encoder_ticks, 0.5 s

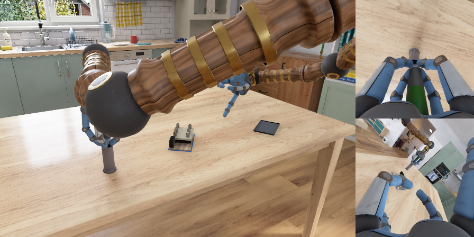R joints 54 50 -74 51 138 -94 -14, 713 -282 193, 0 100 0, 100 0 0, 19, tips 0 -19 162, 146 0 157, 0 20 163, -146 0 158. L joints 49 60 -79 82 59 -96 -16, 753 343 116, -1 0 -100, -71 71 1, 20, tips 0 21 177, 19 0 177, -1 -19 176, -21 2 177. Torso joints 382. Base. Camera 19 726 524, 66 -65 -38, -70 -71 0
2664,2621,1207,2624,3623,977,1886,19,0,-19,162,146,0,157,0,20,163,-146,0,158,2603,2733,1150,2980,2716,961,1862,20,0,21,177,19,0,177,-1,-19,176,-21,2,177,382,0,0,2048

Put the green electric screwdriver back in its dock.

2664,2621,1207,2624,3623,977,1886,20,0,-19,162,146,0,157,0,20,162,-145,0,158,2604,2733,1150,2982,2716,960,1864,30,0,26,175,24,0,176,-1,-23,175,-25,2,176,382,0,0,2048
